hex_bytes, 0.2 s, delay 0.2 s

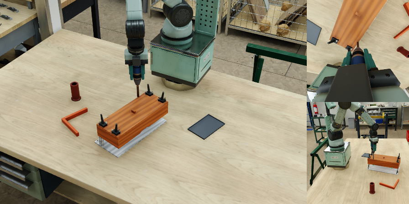R -67 1007 1507, 1 100 0, -100 1 -4, 37. Camera 1239, 0 61 80, 100 0 0

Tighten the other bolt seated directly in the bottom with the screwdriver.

800800800800800800B62
